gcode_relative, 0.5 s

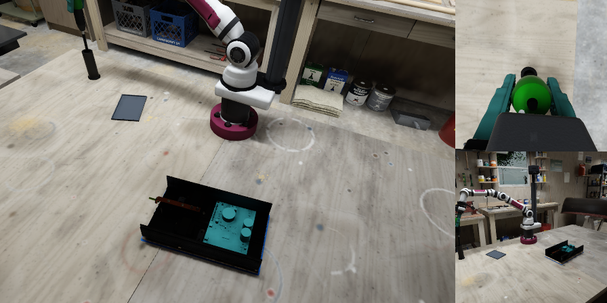R -22 -614 1037, -2 -37 -93, -100 4 0, 37. Camera 760 214 1432, -67 -20 -72, -36 93 8

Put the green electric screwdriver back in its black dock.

G91 G1 X-1.7 Y-10.8 Z-70.4 A3.4 B-0.1 C0.0 S20.3
